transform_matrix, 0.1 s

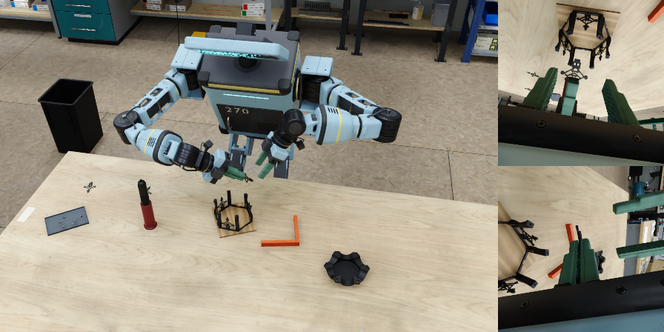R 456 47 954, -29 78 -55, -20 51 84, 2. L 438 114 985, 18 -50 -85, 94 34 0, 60. Base. Camera 1743 414 2098, -75 -20 -64, -23 97 -3
right matrix: -0.935 -0.200 -0.292 0.456 -0.354 0.509 0.785 0.047 -0.008 0.837 -0.547 0.954; gripper: 0.002
left matrix: -0.291 0.939 0.185 0.438 0.795 0.345 -0.499 0.114 -0.532 0.002 -0.847 0.985; gripper: 0.060
base: 0.000 0.000 0.000

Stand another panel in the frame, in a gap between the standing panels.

right matrix: -0.901 -0.314 -0.299 0.452 -0.428 0.534 0.729 0.046 -0.069 0.785 -0.616 0.947; gripper: 0.000
left matrix: -0.295 0.939 0.178 0.438 0.793 0.345 -0.502 0.129 -0.533 -0.007 -0.846 0.984
